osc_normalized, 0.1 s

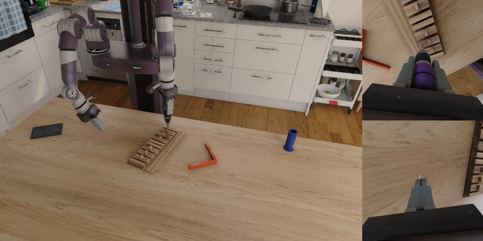R 441 -25 67, -13 45 -88, 4 89 45, 2. L 379 294 180, 1 -1 -100, -75 -67 0, 36. Base. Camera 1396 602 876, -79 -19 -58, -23 97 0

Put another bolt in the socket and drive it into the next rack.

[0.001, 0.143, -0.003, -0.002, 0.108, -0.163, 0.99, 0.000, 0.000, 0.000, 0.000, 0.000, 0.000, 0.45, 0.000, 0.000, 0.000]
